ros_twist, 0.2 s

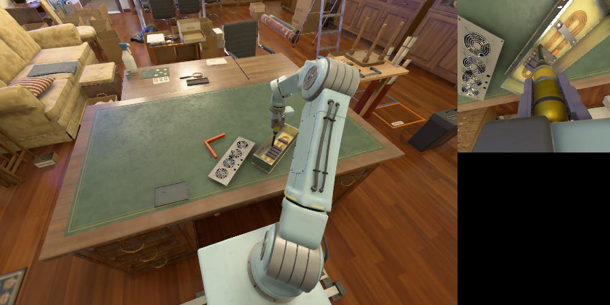R 594 -251 924, -4 -1 -100, -8 -100 1, 32. Base. Camera 13 161 1523, 62 -20 -76, -30 -95 0

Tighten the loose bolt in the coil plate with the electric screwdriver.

twist: {linear: {x: 0.000, y: 0.000, z: -0.021}, angular: {x: 0.00, y: 0.00, z: 0.00}}
gripper: {position: 0.000}
cmd_vel: {linear: {x: 0.000, y: 0.000}, angular: {z: 0.00}}
